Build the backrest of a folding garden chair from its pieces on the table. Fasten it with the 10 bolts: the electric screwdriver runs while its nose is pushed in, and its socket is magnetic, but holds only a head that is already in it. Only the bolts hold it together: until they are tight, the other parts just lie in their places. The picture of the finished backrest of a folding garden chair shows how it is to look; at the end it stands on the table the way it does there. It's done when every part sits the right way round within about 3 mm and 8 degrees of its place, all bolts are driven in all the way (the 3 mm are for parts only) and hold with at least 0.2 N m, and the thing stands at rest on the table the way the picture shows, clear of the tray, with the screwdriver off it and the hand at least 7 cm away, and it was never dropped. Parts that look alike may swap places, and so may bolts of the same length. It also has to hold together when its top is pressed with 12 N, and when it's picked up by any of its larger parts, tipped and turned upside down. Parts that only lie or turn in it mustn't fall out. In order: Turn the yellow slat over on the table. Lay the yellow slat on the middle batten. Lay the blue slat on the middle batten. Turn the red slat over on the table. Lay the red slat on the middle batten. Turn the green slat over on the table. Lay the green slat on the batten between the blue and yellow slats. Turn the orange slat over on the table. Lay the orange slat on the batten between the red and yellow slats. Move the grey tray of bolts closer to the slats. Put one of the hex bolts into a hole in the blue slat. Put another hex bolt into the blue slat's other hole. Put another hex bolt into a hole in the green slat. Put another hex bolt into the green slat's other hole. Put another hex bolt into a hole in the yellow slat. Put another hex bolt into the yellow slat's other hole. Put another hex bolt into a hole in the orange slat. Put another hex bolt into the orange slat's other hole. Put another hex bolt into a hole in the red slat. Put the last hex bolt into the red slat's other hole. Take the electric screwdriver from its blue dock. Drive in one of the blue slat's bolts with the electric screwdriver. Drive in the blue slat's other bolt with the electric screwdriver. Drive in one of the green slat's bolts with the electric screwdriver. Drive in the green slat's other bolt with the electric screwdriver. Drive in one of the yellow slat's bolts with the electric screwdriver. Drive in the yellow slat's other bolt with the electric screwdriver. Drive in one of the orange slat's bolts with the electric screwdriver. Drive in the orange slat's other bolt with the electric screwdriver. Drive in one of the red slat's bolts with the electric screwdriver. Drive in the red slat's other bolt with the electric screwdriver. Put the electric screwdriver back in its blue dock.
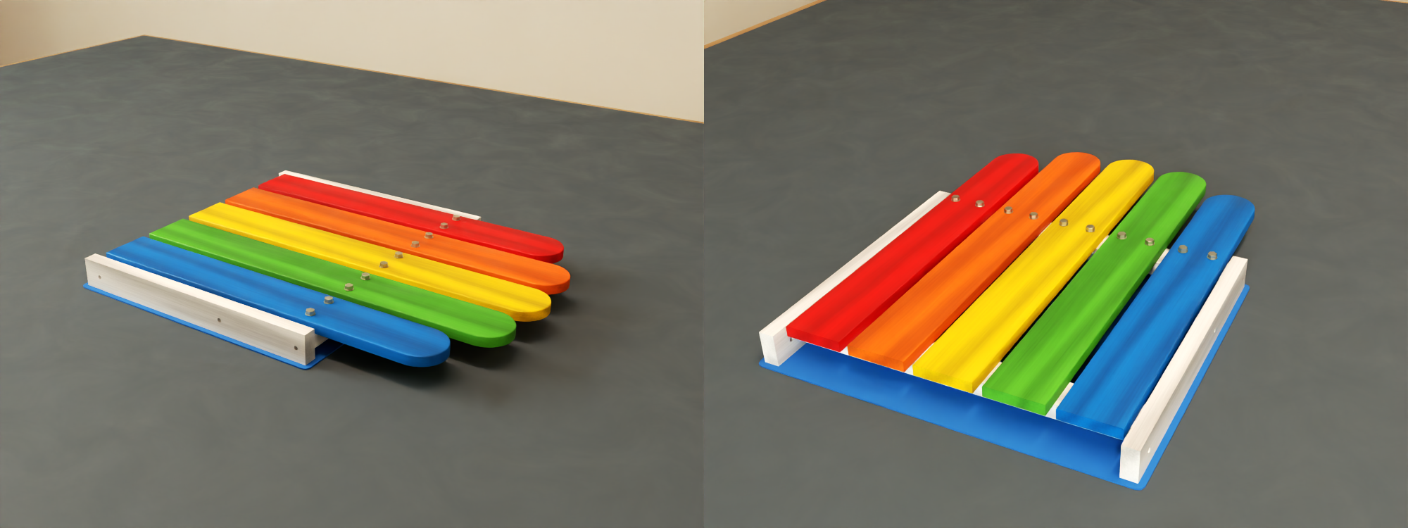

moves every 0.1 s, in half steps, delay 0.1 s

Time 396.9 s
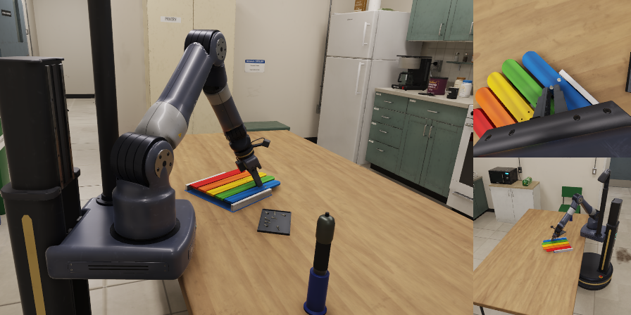C518 R527626555543590513529500404010e479506500

R500488498
R501480496500498502500
R499470494499496504500
R501466480496490510505
R502470462491478519500
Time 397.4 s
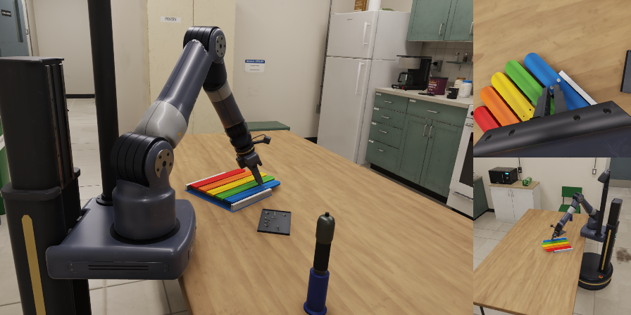C518 R527622554541590514531500405010e479503498

R502482446485468528500
R502492434481460533500
R503500428476454537503
R505502416469448540500
R508502398459440542503
